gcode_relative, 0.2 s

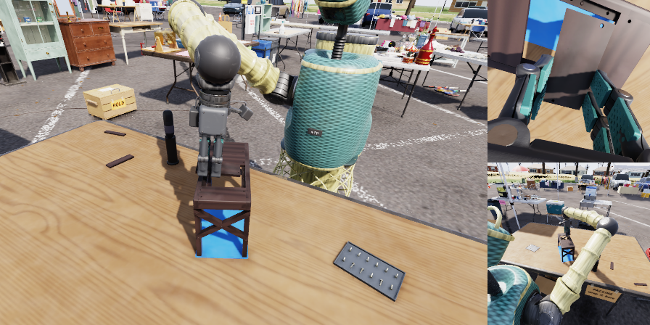R 801 -128 234, 3 -7 -100, 88 48 0, 47. Base. Camera 1244 162 564, -77 -36 -53, -45 89 5

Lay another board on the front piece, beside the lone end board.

G91 G1 X0.7 Y11.4 Z-8.9 A0.1 B0.0 C-1.3 S37.0
